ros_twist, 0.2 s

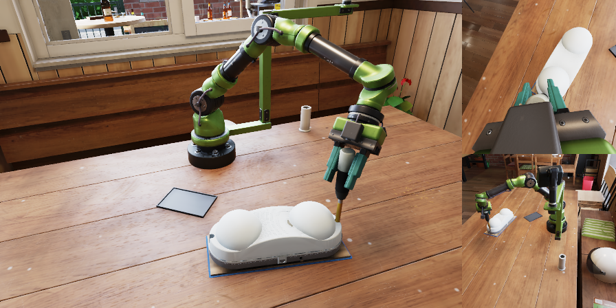R 509 157 183, 30 -52 -80, -86 -50 0, 35. Camera 967 -203 556, -84 24 -49, 30 95 -5

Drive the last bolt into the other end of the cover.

twist: {linear: {x: -0.004, y: 0.003, z: -0.009}, angular: {x: 0.00, y: 0.00, z: 0.00}}
gripper: {position: 0.000}
